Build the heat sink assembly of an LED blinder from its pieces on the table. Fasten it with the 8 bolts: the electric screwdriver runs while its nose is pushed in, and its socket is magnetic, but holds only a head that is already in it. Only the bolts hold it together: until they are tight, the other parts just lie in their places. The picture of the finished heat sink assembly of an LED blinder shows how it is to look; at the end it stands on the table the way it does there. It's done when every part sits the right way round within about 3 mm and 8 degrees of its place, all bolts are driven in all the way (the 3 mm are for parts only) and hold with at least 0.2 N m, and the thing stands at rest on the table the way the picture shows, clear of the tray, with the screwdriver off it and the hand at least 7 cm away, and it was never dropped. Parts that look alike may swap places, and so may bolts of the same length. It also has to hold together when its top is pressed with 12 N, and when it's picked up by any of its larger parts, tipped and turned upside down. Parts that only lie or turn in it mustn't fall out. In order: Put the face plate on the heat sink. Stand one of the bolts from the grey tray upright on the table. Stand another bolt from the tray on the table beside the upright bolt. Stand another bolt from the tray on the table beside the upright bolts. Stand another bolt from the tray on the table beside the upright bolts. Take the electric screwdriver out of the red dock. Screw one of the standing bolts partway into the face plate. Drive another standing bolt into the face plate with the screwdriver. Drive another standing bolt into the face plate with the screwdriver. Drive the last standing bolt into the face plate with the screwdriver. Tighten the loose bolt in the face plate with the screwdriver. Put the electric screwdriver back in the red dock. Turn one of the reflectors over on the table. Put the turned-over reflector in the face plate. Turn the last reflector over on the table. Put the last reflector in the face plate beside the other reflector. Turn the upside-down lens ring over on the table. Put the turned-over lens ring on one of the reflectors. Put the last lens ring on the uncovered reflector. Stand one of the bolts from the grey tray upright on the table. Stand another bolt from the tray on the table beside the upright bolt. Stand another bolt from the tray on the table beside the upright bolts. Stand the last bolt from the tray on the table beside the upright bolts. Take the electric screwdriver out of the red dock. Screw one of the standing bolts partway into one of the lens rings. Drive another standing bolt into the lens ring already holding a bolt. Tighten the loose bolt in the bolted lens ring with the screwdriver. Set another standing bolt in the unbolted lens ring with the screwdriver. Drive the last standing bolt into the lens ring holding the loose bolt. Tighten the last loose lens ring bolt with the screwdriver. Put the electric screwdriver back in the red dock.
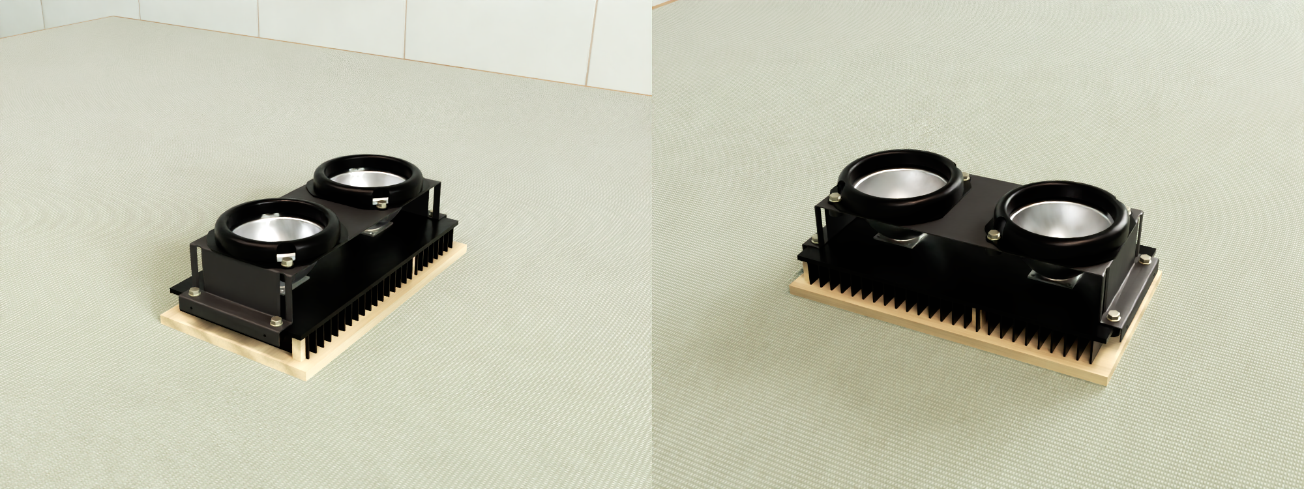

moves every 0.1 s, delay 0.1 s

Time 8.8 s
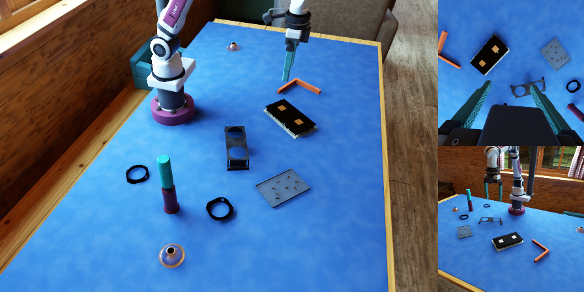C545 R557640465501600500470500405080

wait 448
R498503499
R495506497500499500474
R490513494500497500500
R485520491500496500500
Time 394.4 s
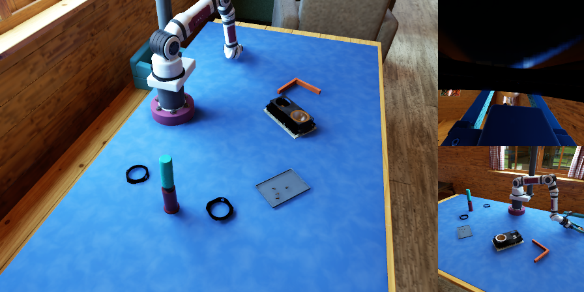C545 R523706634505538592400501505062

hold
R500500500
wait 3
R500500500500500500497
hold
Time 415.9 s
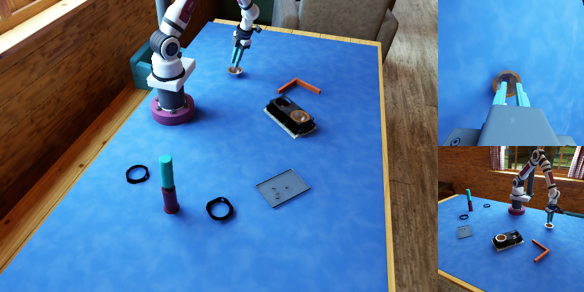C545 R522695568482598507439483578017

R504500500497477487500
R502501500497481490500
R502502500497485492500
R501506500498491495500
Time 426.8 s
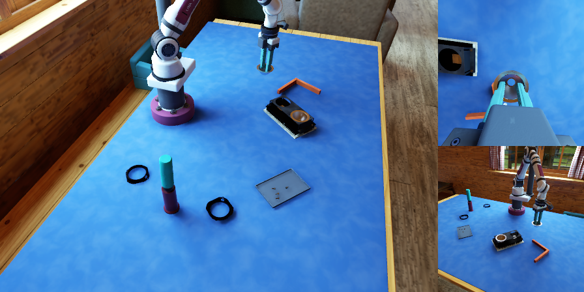C545 R555682533499600500448500586024

R523498452498515499500
R521502451499514499500
R518505454499512499500
R514509460499511500500
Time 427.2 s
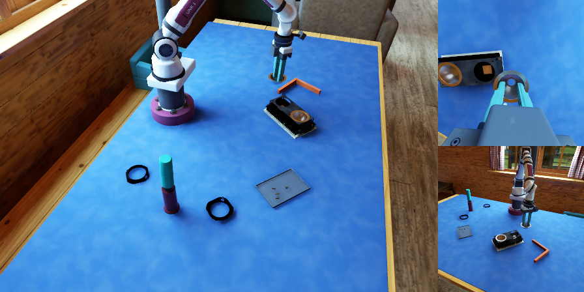C545 R564682513499600499467500594024

R510514468498509500500
R506518477498506499500
R503521487499503499500
R501522494
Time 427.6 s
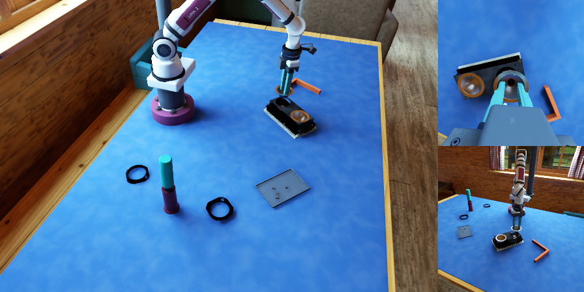C545 R567688501499600498478501598024

R500520498
R499516499
R499511500
R500506500
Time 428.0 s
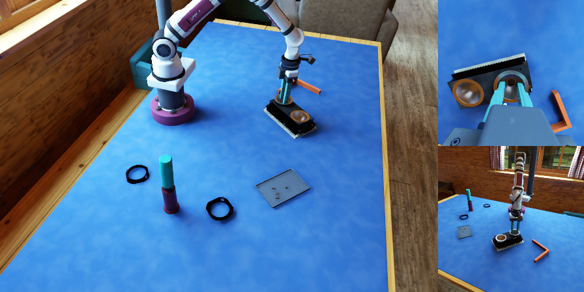C545 R567695500499600498478501598024

hold
R500500500
hold
hold
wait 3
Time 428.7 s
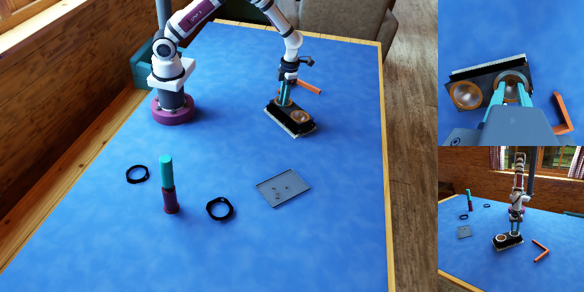C545 R567696500499600498478502598024

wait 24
R500501500
R499503500499500501500
R499504500499500502500
R500503499
R500502499
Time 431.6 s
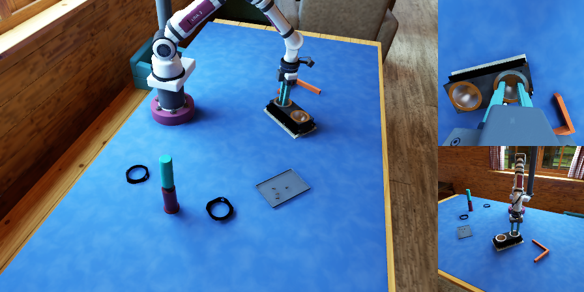C545 R567697500497600497478502598024

hold
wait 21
R500501500500500500493
hold
hold
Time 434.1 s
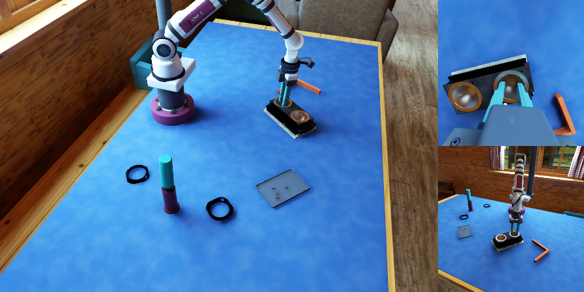C545 R567697500497600497478502598024

hold
hold
R500500500
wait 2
R500500500500500500504
hold
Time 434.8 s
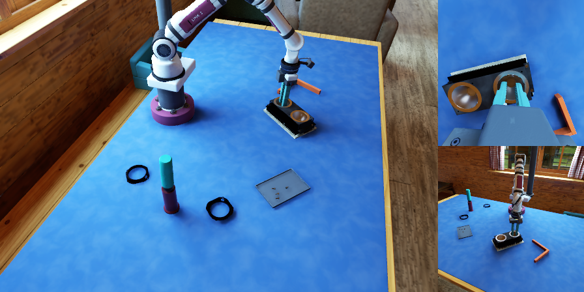C545 R567698500497600497478502598017

hold
R500500500500500500497
hold
hold
hold
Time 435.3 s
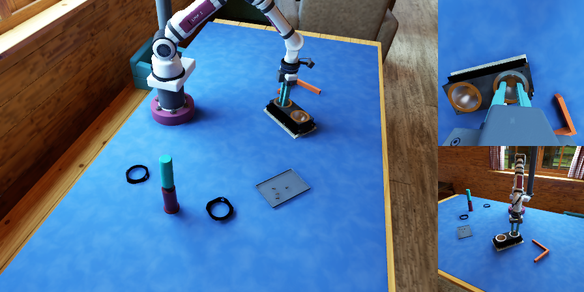C545 R567698500497600497478502598017

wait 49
R500498500
R500494500
R500490499
R499488496502501500500
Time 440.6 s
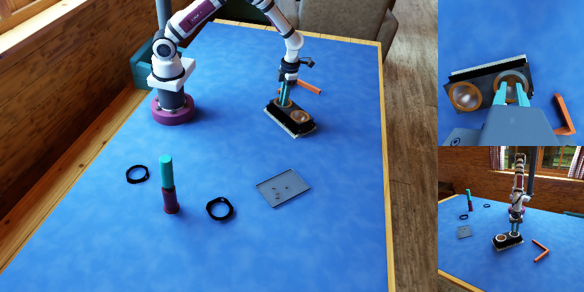C545 R567696500497600497478502598017

R497489492505503500500
R494494487508505501500
R491500481512507502540
R488502475516510501540
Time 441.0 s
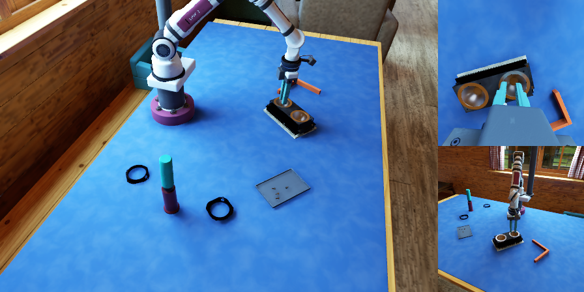C545 R565693496497600506483494598017

R486502470519513500540
R485502467521515498540
R486502465522516495537
R487502464521517491500
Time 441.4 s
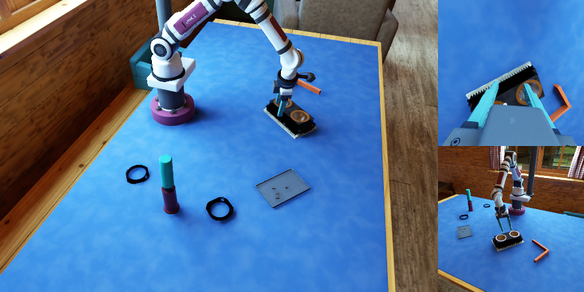C545 R560694483503594534502465594064

R487501463519519489500
R488501463517520487500
R488500462514521485500
R487500461511523484500
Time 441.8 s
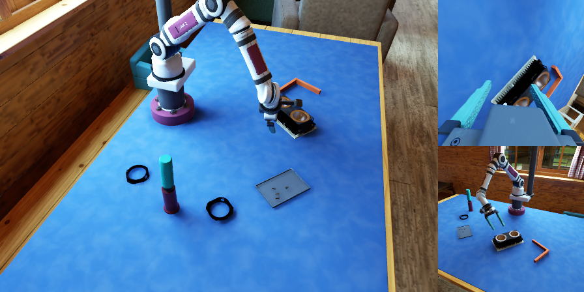C545 R554694467531578554517439577080

R486500460509524484500
R485500459506525483500
R485500458502525484500
R484501457498526486500
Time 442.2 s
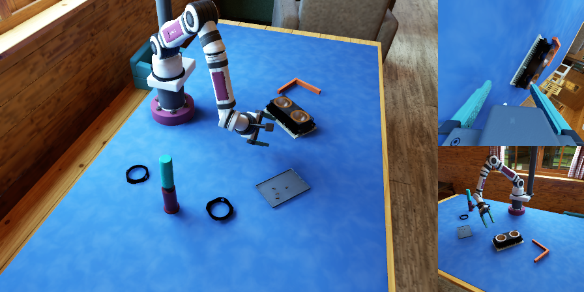C545 R548694450566560545525425561080

R482501455494526488500
R481502455491525490500
R480502456488523492500
R479502456486523495500
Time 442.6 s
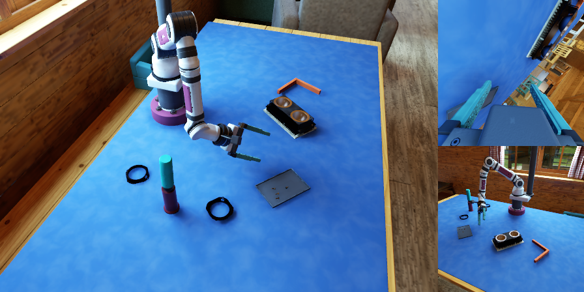C545 R540694431587548512534425557080

R478503456483522498500
R477503457481520502500
R475503457480519505500
R473504458479518508500
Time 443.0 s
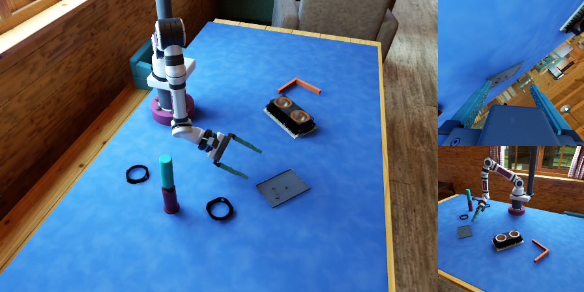C545 R530695412585545474551439561080

R472504459479517511500
R471503460478516514500
R472502462479515515500
R474502465481513516500
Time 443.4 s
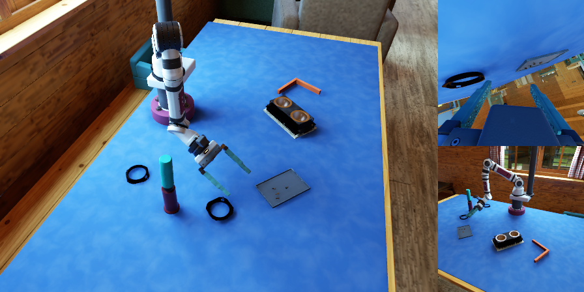C545 R517696395568544442573468561080

R478503470484511515500
R483504478487509513500
R488507486491506510500
R495511493496503505500
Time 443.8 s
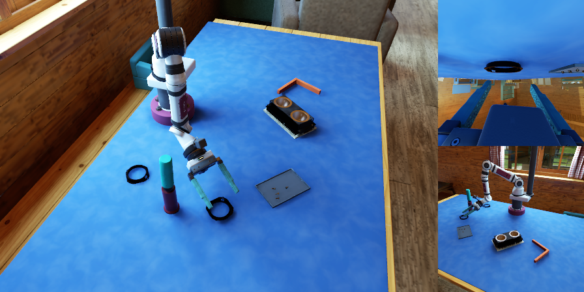C545 R507698383549542424585497553080

R500513498499501502500
R502510500
R501507500
hold
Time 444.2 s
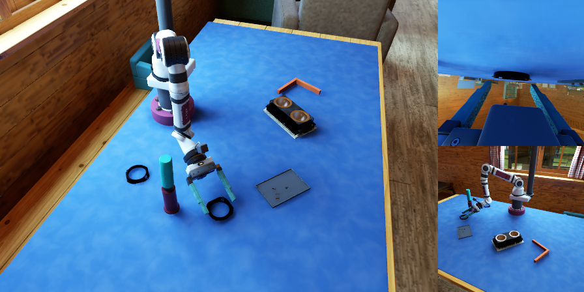C545 R507703382547542422586500552080

hold
hold
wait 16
R500502500
R500504500
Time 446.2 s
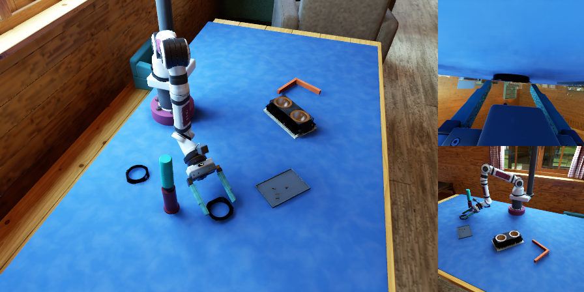C545 R507703382547542422586500552080

R500505500
R500505500
R500504500
R500503500
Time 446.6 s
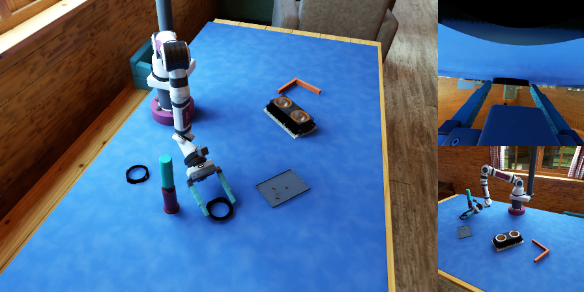C545 R507705382547542422586500552080

hold
hold
R499500500500500500497
R499500500500500500508
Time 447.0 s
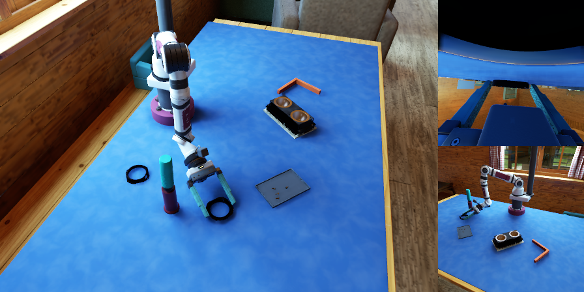C545 R507706382547542422586500552080

R500500500
hold
R500500500500500500497
R500500500
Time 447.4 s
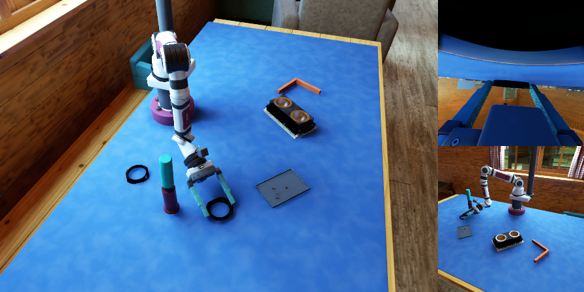C545 R506706382547542422586500552075

R500500500500500500497
hold
R500500500500500500497
hold
hold
R500500500500500500496
R500500500500500500508
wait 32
R500497500
R500493500
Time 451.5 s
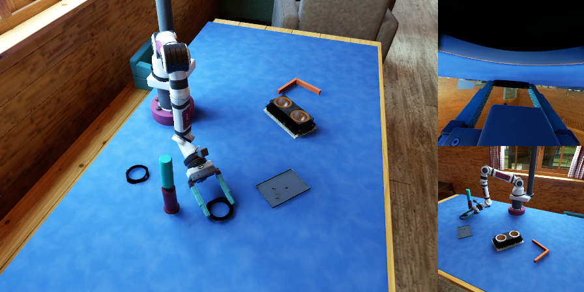C545 R506706382547542422586500552073

R500487501
R500481501499499501500
R500481501500498502500
R500486501501496504500
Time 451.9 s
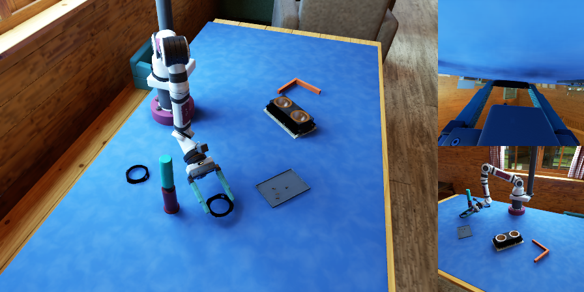C545 R506700383547542422585502552073

R500492503502494506500
R501494505503492508500
R501495506504490511500
R500495506504489513500
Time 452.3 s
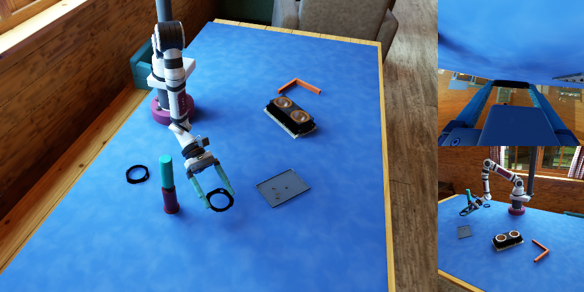C545 R507696384550549428579508560073

R499495507504488514500
R499496507504488515500
R498496507503488516500
R498497507502487516500
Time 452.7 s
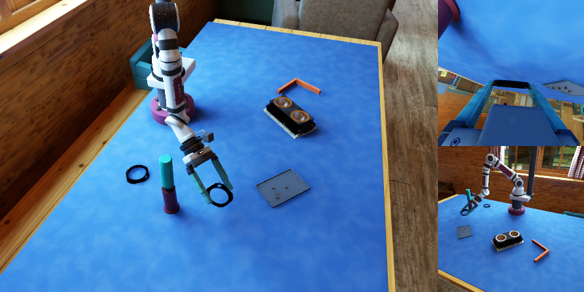C545 R506694387549563440565519573073

R498498507502487517500
R499498506502488518500
R498498507502488519500
R497499507501487520500
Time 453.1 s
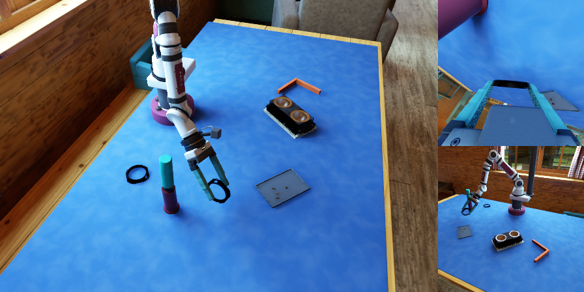C545 R506693390542576450544531584073

R497500507501488520500
R497500506500489520500
R496501506500490520500
R496501506501490521500
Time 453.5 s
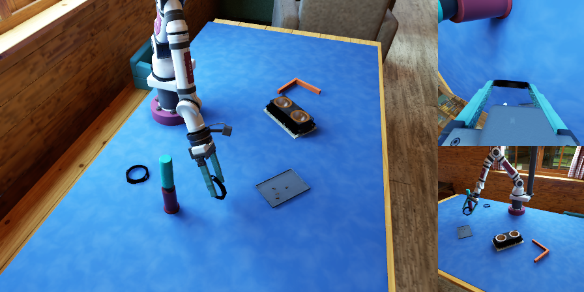C545 R504693393526586456518540590073

R496501506501490521500
R496500505500491521500
R495500505499490522500
R495500504498489524500
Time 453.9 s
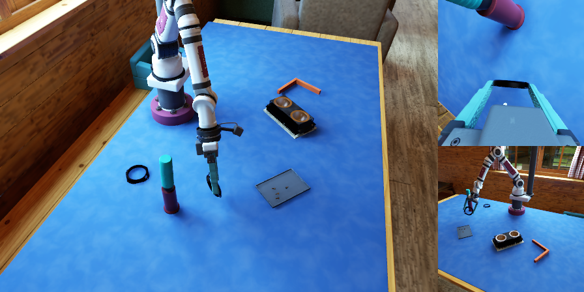C545 R503693395505591459493541591073

R495501505498488524500
R495501505498487525500
R495501505498487526500
R496501504497487526500
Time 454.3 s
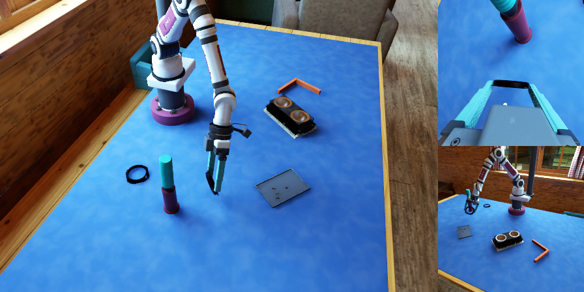C545 R501694397480587455462535586073

R496502503497487527500
R496502503497486528500
R497502503496487527500
R497502503496488524500
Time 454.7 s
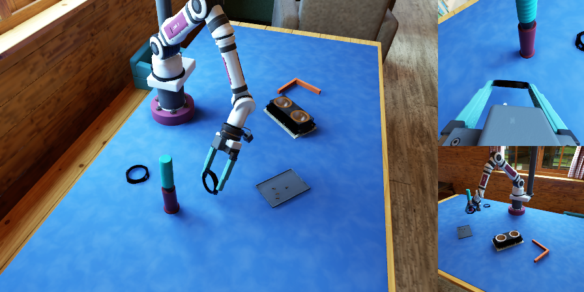C545 R499695398458573446435518574073

R498504502497490520500
R498507501498492515500
R499510501499495510500
R499513500500497505500
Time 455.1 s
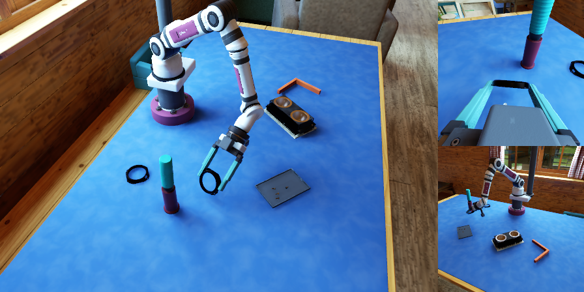C545 R498697399449558436423502564073

R500512499501499502500
R500509500
R500505501
hold
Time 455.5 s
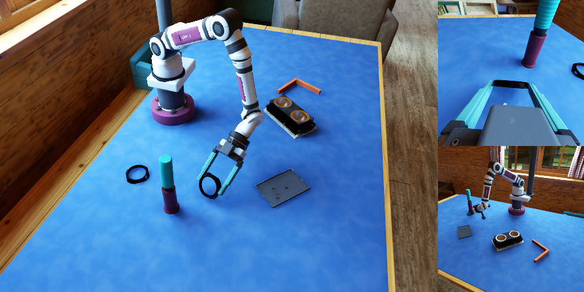C545 R498701399448556436422499563073

R500501500
hold
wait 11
R501502501
R502503502501500499500
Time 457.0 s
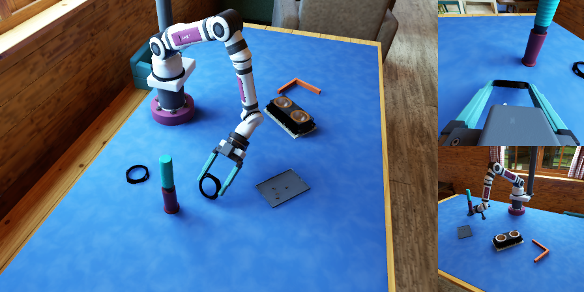C545 R498702399448557436422499563073

R503503504502500498500
R503504505503500498500
R504505505503500497500
R504505505504500497500
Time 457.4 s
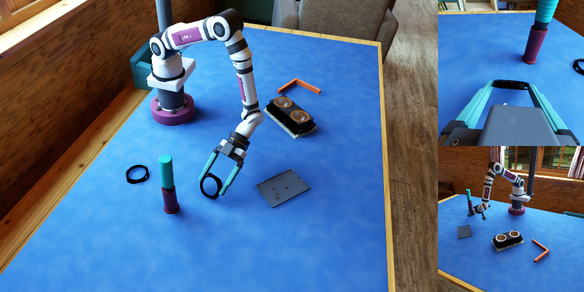C545 R499703401449559438422499563073

R504506504504500497500
R503506504504500497500
R503506504503499497500
R502505503502500498500
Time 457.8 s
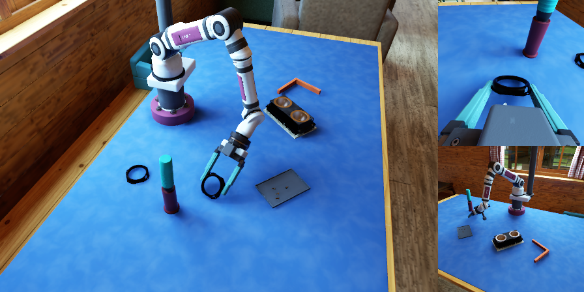C545 R501705403451564441422499563073

R501504502502500499500
hold
R500501500
hold
